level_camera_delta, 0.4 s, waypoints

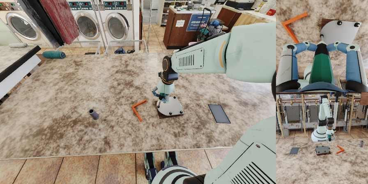R 150 481 337, 0 100 2, 95 0 -31, 29, tips 0 -22 132, 18 11 132, -21 12 132. Base. Camera 639, 0 78 62, 100 0 0

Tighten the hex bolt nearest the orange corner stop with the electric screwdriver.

R500517500500500500485t500518488i475485478m524486480 B500500500
